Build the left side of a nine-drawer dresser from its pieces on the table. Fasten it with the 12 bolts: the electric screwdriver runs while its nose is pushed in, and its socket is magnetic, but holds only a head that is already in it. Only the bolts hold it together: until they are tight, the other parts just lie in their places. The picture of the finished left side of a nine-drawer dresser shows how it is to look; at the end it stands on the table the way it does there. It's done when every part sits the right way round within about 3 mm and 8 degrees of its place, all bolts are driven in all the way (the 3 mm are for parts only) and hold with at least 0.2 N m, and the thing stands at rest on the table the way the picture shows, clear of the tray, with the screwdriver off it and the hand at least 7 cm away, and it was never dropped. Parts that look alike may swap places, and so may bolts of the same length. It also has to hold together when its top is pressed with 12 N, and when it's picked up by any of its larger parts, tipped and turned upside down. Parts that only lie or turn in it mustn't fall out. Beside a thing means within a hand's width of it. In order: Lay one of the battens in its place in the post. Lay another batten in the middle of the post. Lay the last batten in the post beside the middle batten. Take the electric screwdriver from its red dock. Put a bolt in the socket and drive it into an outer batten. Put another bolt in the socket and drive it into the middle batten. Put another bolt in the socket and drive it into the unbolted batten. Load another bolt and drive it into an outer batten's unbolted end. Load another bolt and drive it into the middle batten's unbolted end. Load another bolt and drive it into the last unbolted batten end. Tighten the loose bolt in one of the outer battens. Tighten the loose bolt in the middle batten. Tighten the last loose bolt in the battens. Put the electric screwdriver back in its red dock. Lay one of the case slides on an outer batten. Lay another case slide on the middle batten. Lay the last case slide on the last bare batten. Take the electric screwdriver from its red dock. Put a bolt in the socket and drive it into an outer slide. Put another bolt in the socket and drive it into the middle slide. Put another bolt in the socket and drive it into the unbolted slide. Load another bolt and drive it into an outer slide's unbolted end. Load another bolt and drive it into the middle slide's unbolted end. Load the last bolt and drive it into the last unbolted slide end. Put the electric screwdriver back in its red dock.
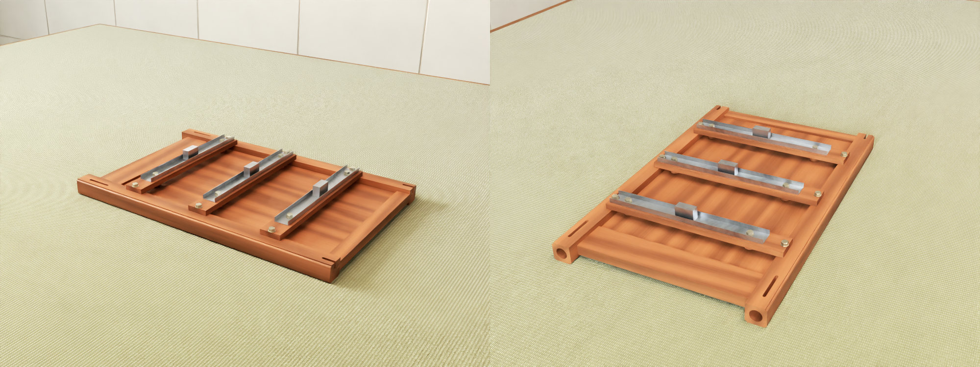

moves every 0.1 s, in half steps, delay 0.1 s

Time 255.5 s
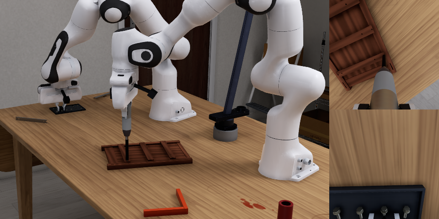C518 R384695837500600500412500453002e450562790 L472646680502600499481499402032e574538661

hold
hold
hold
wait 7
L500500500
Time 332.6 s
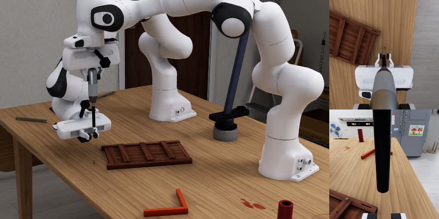C518 R442670685555521419417500444015e470562770 L444616683501600499419500442032e559550652

R500510500519500514500 L542474456502480501500
R499514502526500516500 L553468443500476500500
R499516502530500519500 L564470433500472500500
R498516501531500522500 L569476429501468498500
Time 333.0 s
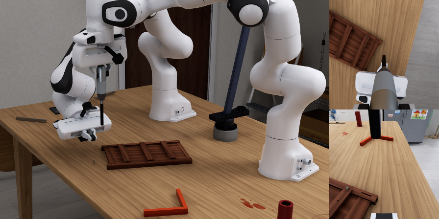C518 R442673685551541424417500444000e475559770 L455610671500600500430500428032e573540654

R499518502533500522500 L572486428501466498500
R499518502533500522500 L572494428500466500500
R498518501531500522500 L574500428498468499500
R498518501531500522500 L572506426498468499500
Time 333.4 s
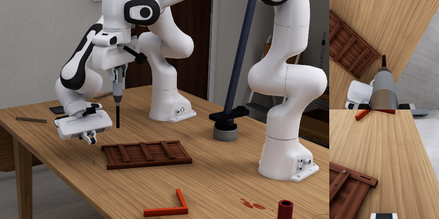C518 R441676686543564437417501444000e481557768 L470609656501600501450501413032e587533673

R499518502531500522500 L570512425498466499500
R499518504532500524500 L569522429498468499500
R496518505532500524500 L564528438498472499500
R499516504531500522500e540508479 L553530447498478499500e508504529
